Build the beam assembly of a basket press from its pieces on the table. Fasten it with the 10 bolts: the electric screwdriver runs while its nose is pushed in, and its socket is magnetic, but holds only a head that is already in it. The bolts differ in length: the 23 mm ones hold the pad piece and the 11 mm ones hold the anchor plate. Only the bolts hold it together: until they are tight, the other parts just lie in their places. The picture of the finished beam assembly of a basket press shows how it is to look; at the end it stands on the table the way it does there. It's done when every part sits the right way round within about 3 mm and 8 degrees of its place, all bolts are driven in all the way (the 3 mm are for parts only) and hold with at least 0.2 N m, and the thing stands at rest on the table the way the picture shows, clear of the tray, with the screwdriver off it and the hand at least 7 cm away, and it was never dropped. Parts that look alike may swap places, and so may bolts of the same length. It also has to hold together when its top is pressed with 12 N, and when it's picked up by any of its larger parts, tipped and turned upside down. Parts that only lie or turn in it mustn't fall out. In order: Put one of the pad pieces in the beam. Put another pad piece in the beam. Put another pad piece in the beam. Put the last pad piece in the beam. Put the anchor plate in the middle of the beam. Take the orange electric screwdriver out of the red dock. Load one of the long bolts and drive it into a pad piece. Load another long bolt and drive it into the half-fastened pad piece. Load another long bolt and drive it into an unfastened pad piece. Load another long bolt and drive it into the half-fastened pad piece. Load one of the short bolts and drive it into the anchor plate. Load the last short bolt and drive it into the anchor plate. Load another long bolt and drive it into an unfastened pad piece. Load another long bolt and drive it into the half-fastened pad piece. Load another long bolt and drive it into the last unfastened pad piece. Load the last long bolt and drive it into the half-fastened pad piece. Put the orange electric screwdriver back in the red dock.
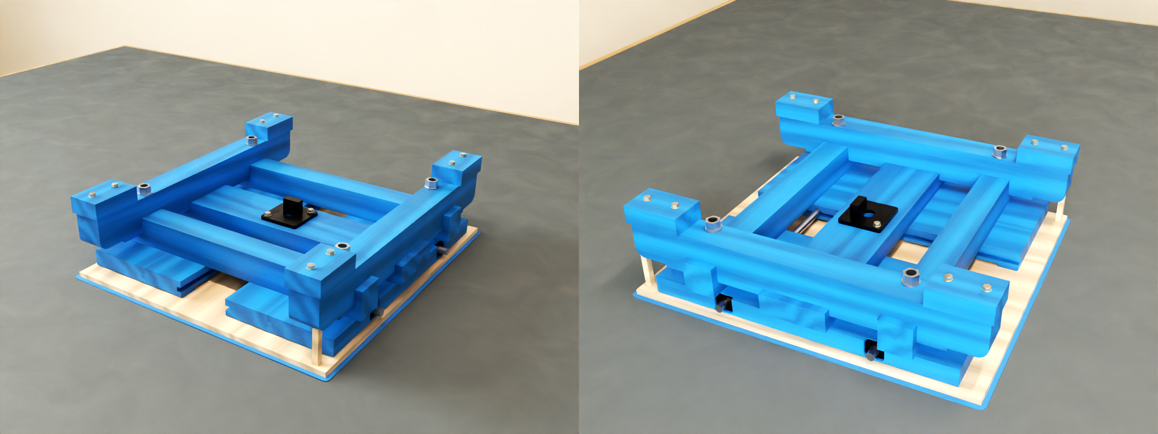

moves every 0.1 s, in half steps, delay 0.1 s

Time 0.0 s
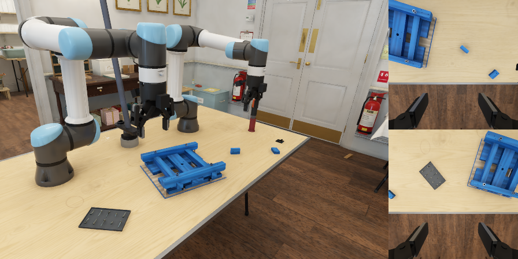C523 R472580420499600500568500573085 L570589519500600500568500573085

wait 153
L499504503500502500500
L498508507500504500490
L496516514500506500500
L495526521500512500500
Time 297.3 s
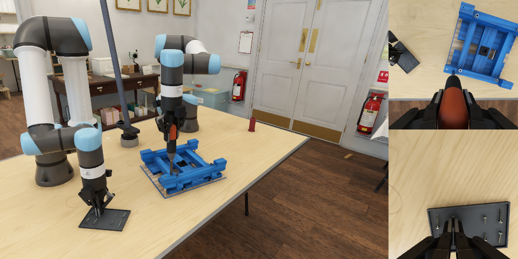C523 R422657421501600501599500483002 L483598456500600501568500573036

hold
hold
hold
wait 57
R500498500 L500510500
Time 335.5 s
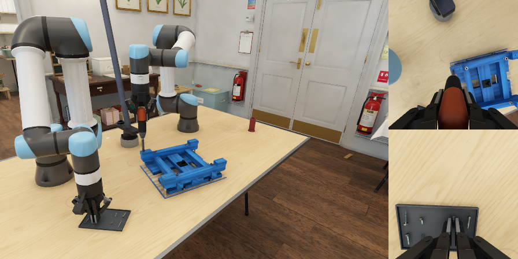C523 R421657413500600501400500503005 L446598502500600501596500529036

hold
hold
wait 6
R500502500
hold
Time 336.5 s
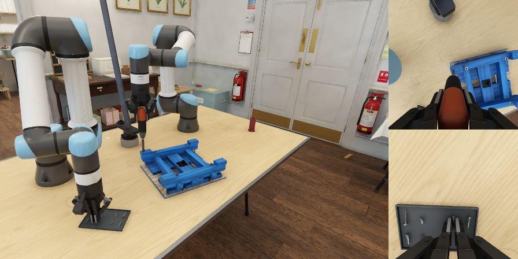C523 R421657412500600501400500503005 L446598502500600501596500529036

hold
hold
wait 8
R501502502500500500495
hold
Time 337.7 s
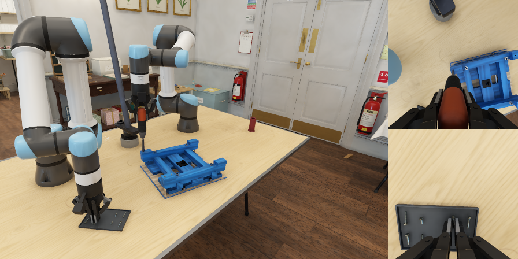C523 R421657413500600501400500503002 L446598502500600501596500529036

R500502500
hold
hold
hold
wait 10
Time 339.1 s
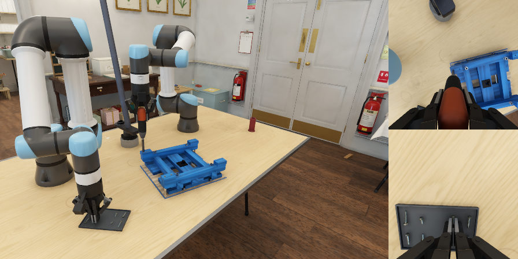C523 R421657413500600501400500503002 L446598502500600501596500529036

hold
hold
hold
hold
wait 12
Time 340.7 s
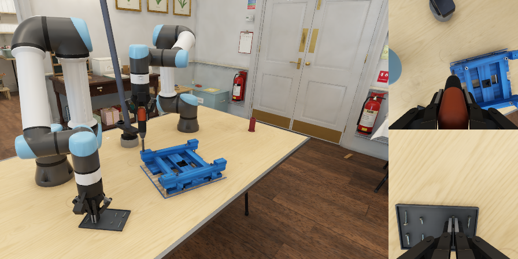C523 R421657413500600501400500503002 L446598502500600501596500529036

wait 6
L501508502
R500496500 L501506502
R500488500502504499500 L500500500
R501476502508512499500 L500486500
R501470504515524499500 L501474496
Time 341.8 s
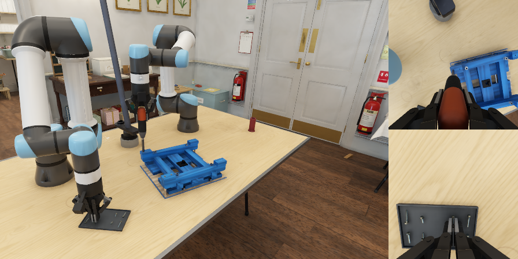C523 R421655413501600502400500506002 L446598502500600501596500529036

R505464507523540500500 L503456484
R505462509532552501500 L504440469
R509464514537560504500 L505436447
R515470518541566507500 L504440428
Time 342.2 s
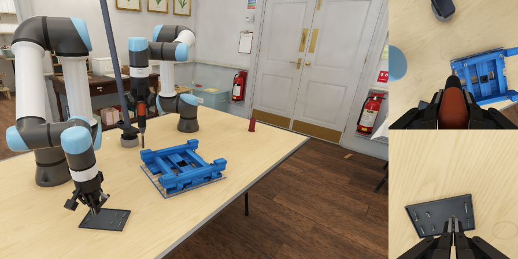C523 R422648415504598519407496537002 L447588497500600500596500529036

R518474521542566511500 L506452415500500500500
R519478525543566514500 L507460406
R520482527545566518500 L508472402
R521486529545564520500 L508480397
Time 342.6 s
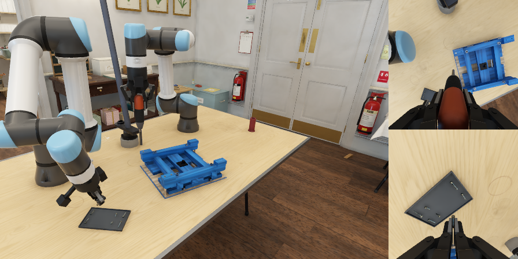C523 R426642420510589544437471573002 L448578478500600501596500529036

R523490528545562525500 L508492397
R525492529545562526500 L508504402
R525494529547560530500 L507522417
R523494530549558531500 L506534434
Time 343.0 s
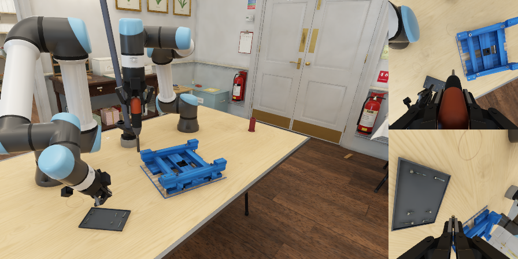C523 R431640426520575563483439577002 L450577457500600501596500529036

R523496528550556533500 L504540456
R523498528551554535500 L501536478
R523498528552552539500 L499526492
R523500528553550541500 L500514500
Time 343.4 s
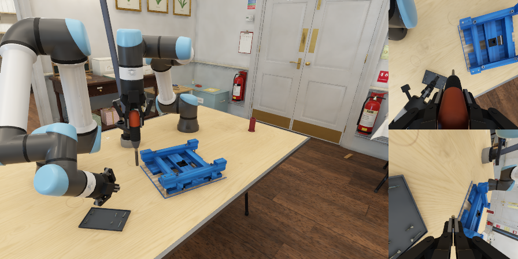C523 R436639433532556577531417547002 L451586449500600501596500529036

R525500527552546539500
R525500527554544540500 L500498500
R522500526556542544500
R522500526556540544500
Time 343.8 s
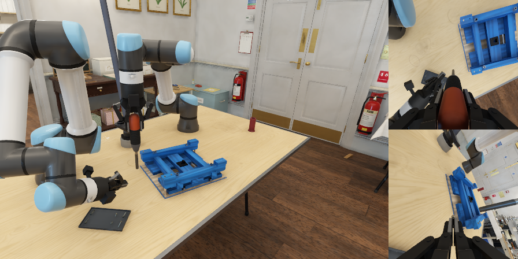C523 R441639438544536582565424498002 L451587448500600500596500529036

R524500526558538543500
R523500524558536543500
R521496524560534543500
R519494523556530539500
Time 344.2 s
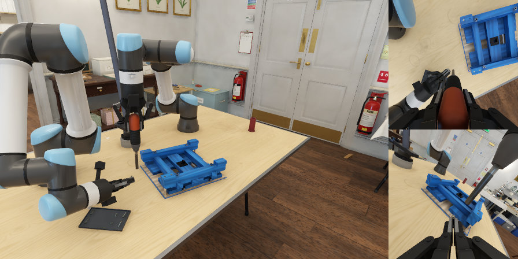C523 R447638444558519580579461452002 L451587449500600500596500529036

R515490518545524533500
R511488513534518524500
R506488506522510514500
R503488503511504507500
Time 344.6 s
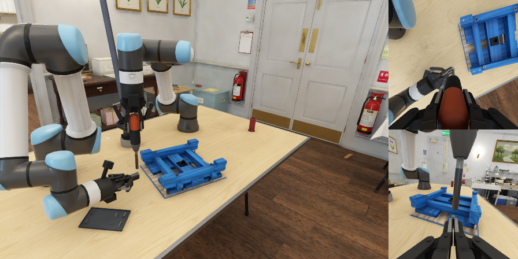C523 R450636448567509574574497433002 L451587449500600500596500529036

hold
hold
hold
hold
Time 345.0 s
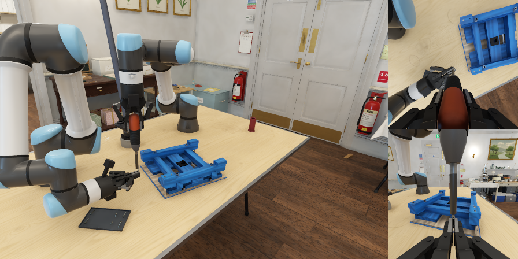C523 R450635448568508573573500432002 L451587449500600500596500529036

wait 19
L503498501
L505500507
L507502508
R500498500 L506504504
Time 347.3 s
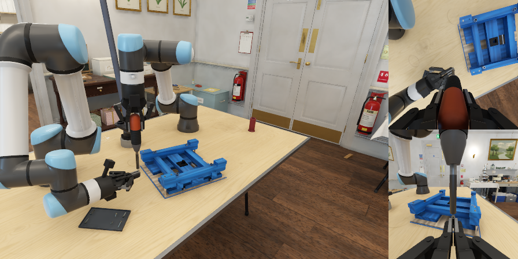C523 R450635448568508573573500432002 L452588450500600500596500529036

L503508501
L500508500
L500508500
L500510500
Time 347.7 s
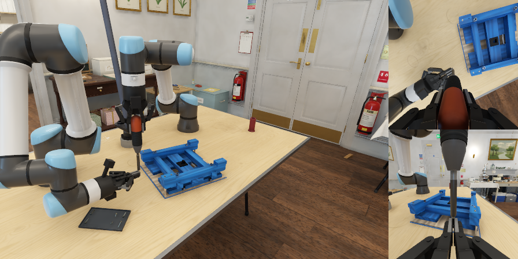C523 R450635448568508573573500432002 L452589450500600500596500529036

L500514500
L498514501
L498512501
hold
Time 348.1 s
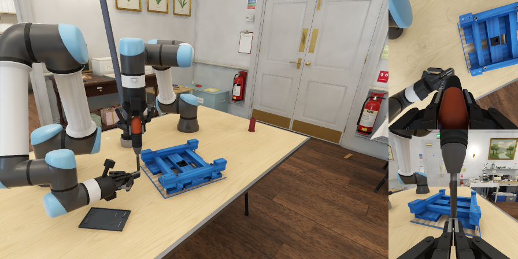C523 R450635448567509573574500432002 L452591450500600500596500529036

hold
L500502500
L501498502
hold
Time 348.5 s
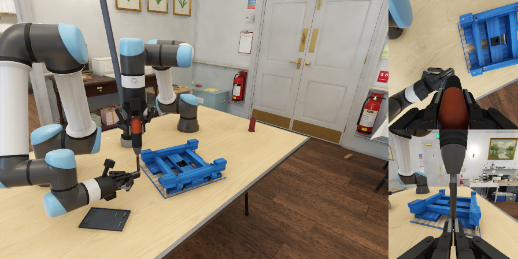C523 R450635448568508573573500432001 L452590450500600500596500529036

hold
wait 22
L500502500
hold
hold
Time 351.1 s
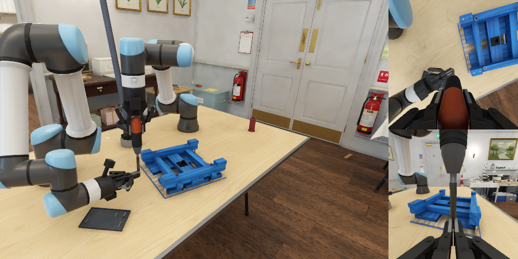C523 R450635448568508573573500432001 L452590450500600500596500529036

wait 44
L500500500
L500498500
L500498500
R499498498502500499514
R499500498502500499510 L501498502
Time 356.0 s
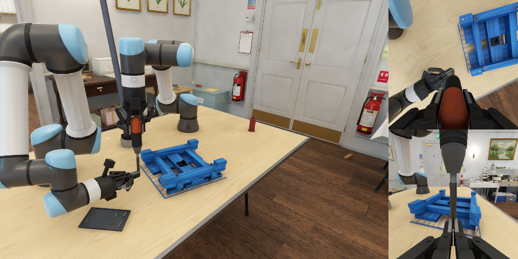C523 R450635448568508573573500432001 L452590450500600500596500529036

hold
hold
hold
hold
